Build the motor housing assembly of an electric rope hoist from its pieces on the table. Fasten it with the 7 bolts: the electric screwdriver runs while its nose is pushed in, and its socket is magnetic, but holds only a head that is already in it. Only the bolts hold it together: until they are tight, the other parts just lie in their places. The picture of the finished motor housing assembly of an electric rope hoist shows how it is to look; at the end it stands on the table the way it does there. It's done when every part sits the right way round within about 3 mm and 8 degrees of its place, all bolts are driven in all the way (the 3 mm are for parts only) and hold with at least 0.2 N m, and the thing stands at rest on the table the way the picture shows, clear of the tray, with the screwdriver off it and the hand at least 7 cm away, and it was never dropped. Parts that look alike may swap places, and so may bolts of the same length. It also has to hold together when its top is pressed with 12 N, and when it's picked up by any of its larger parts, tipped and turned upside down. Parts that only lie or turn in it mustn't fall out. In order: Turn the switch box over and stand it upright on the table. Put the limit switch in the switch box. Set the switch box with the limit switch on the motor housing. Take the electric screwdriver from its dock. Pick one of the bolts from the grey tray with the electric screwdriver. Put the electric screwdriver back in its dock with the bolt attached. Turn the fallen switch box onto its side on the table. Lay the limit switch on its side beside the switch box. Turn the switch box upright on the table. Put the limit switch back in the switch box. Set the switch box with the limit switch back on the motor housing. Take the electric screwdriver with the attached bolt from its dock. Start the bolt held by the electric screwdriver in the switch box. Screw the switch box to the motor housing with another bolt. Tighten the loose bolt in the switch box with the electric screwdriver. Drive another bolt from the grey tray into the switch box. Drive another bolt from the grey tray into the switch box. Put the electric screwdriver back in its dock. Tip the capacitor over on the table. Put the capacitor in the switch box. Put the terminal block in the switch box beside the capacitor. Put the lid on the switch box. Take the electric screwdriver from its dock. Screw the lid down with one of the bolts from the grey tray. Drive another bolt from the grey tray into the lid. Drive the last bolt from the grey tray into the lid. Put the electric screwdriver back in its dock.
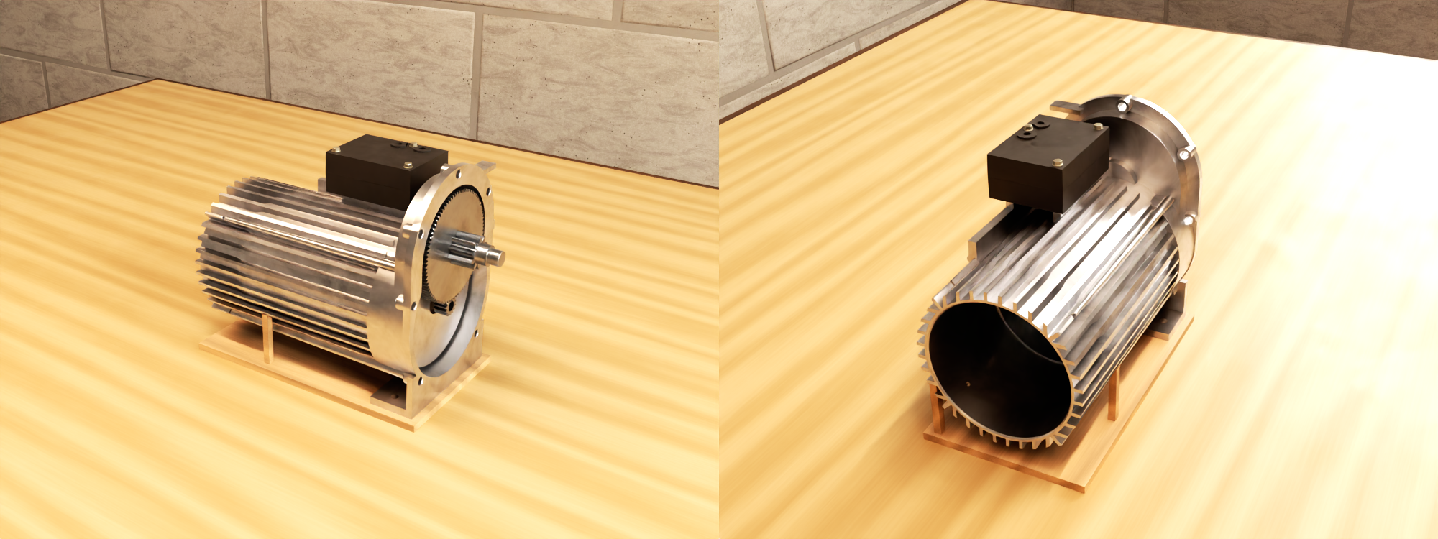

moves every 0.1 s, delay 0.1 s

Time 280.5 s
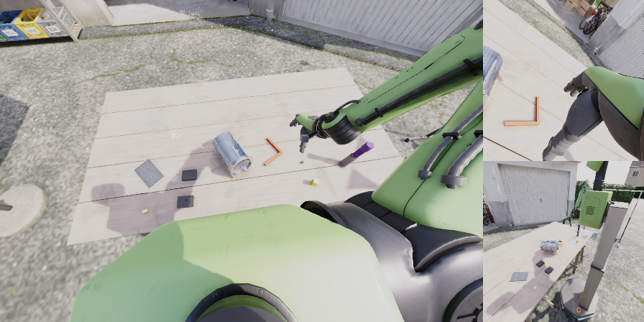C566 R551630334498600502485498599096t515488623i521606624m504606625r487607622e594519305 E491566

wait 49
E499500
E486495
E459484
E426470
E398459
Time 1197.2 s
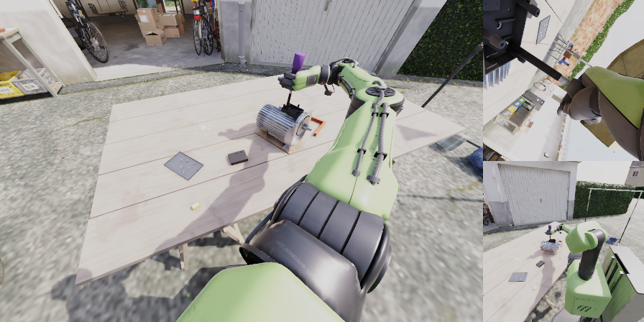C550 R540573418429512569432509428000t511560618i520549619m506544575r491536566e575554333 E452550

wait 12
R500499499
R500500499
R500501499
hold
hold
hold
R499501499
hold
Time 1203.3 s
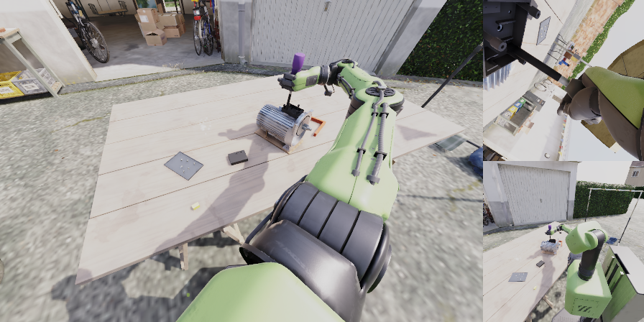C550 R539573418429513569432509427000t511560618i520549619m506544575r491536566e575554333 E452550

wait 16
R501501501
R501502501500501501500
R501504502
R500506502500501500500e501504499
R500506502500501500500
hold
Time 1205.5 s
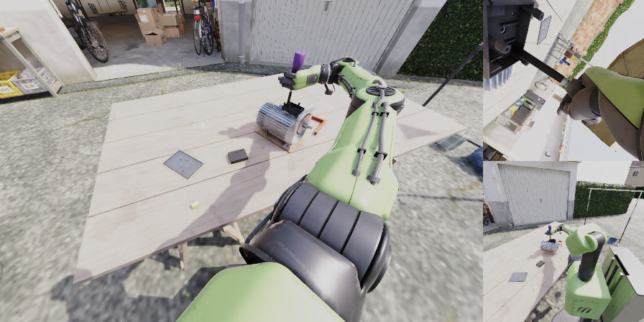C550 R540572418429513570431509428000t511560618i520549619m506544575r491536566e575554333 E452550

hold
hold
hold
hold
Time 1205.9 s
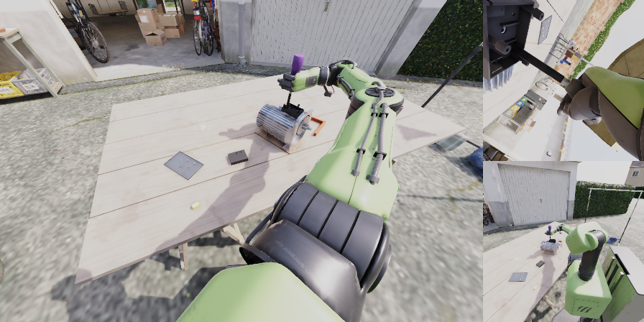C550 R540574419430513570431509429000t511560618i520549619m506544575r491536566e575555333 E452550

R500502501
R501500501
R501498500
R500499500
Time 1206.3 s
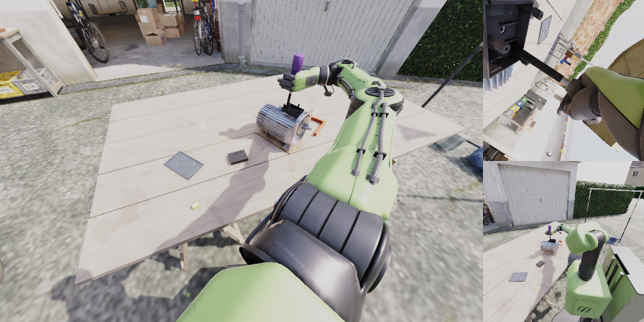C550 R540574419430513570431509428000t511560618i520549619m506544575r491536566e575554333 E452550

R500499500
hold
hold
R500500499500500500500
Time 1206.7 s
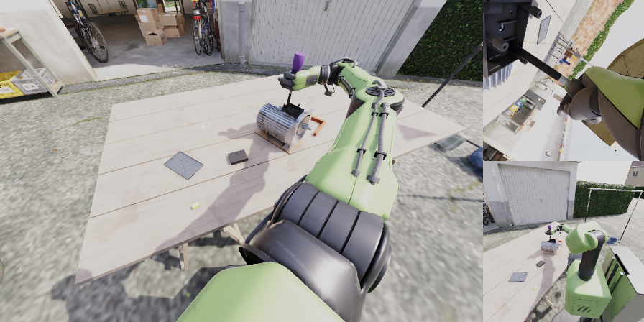C550 R540573418429513570431509428000t511560618i520549619m506544575r491536566e575554333 E452550

hold
hold
hold
hold
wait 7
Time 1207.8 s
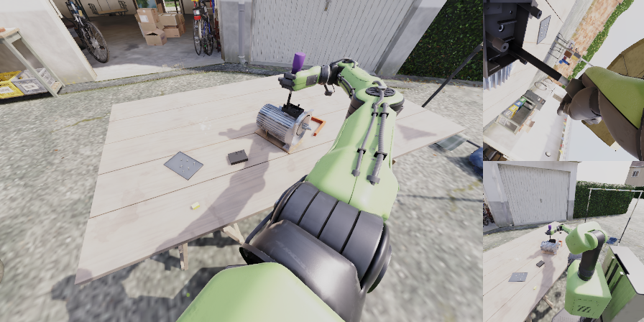C550 R540573418429513569431508428000t511560618i520549619m506544575r491536566e575554333 E452550

hold
hold
hold
hold
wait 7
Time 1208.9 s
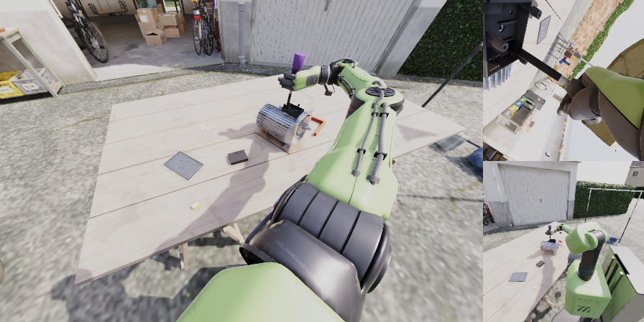C550 R540573418429513569431508428000t511560618i520549619m506544575r491536566e575554333 E452550

hold
hold
hold
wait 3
R499499499
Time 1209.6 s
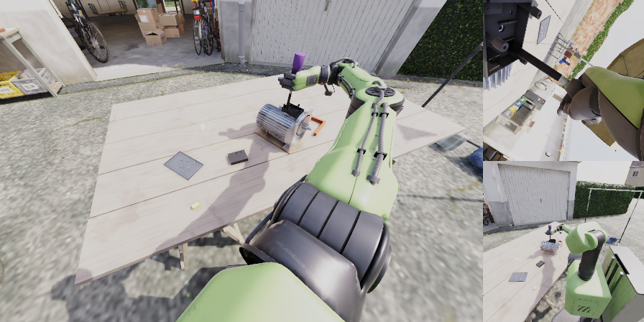C550 R540573418429513569431508428000t511560618i520549619m506544575r491536566e575554333 E452550

R499497499500499500500e500499500
hold
R500495499
hold
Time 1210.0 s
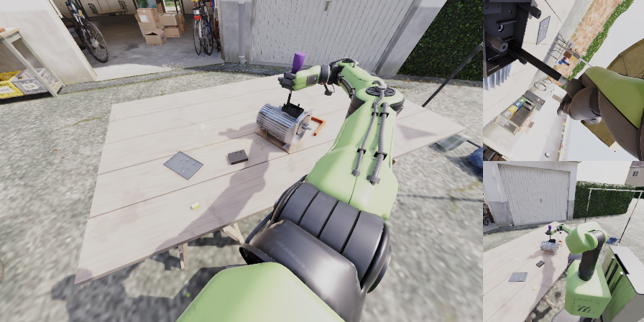C550 R540573418429512569431508428000t511560618i520549619m506544575r491536566e575554333 E452550

R500495499500500500500
R500495499
R500495500
R500494500
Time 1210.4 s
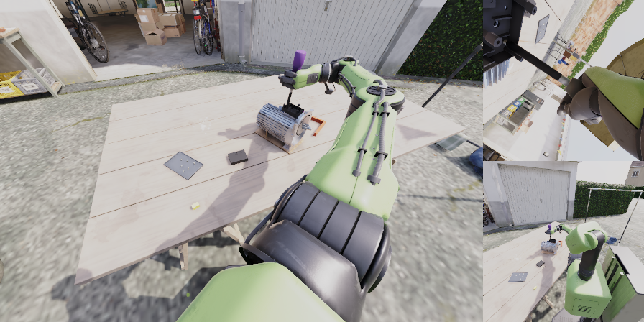C550 R540571418429512569431508428000t511560618i520549619m506544575r491536566e575554333 E452550

R500494499
R500496499
hold
hold
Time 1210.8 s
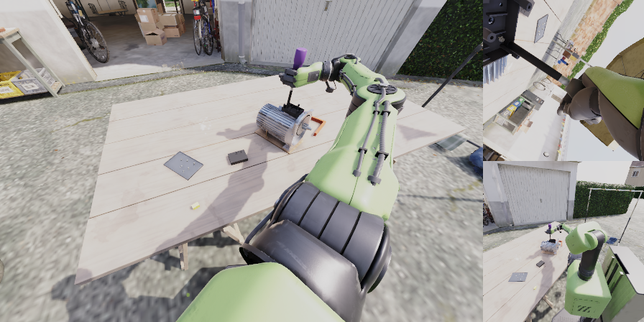C550 R540569418429512569431508428000t511560618i520549619m506544575r491536566e575553333 E452550

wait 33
R500497499
R500492499
R499487499
R499485499
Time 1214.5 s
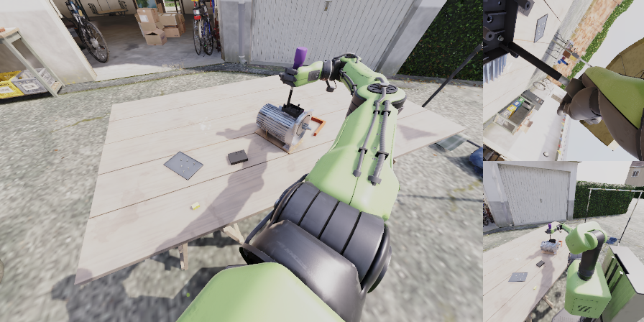C550 R540568418429512569432508428000t511560618i520549619m506544575r491536566e575552333 E452550

R499484499499500500500
R500483499
R500485499
hold
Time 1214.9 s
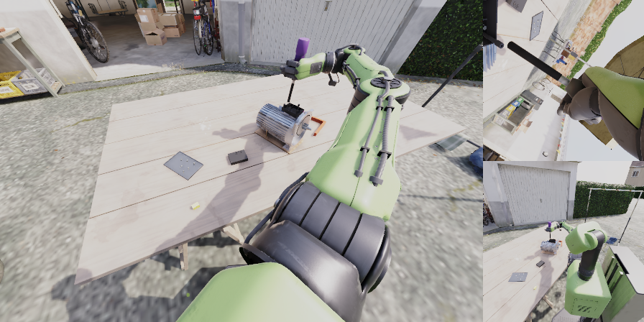C550 R540562418428512569432508427000t511560618i520549619m506544575r491536566e574549333 E452550

R499497499
R500499499
hold
hold
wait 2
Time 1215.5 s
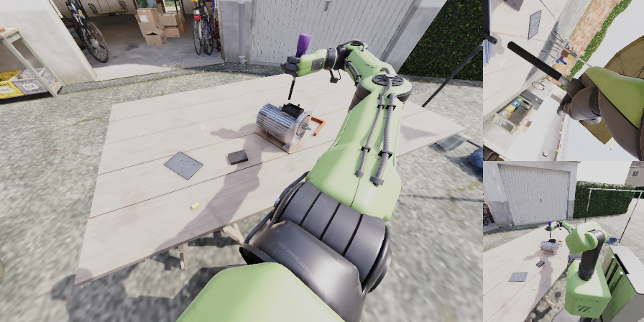C550 R540560418428512569432508427000t511560618i520549619m506544575r491536566e574548333 E452550

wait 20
R499498499
R499494499
R500486499e500486500
R500478499e500477500
R499473498e500471500
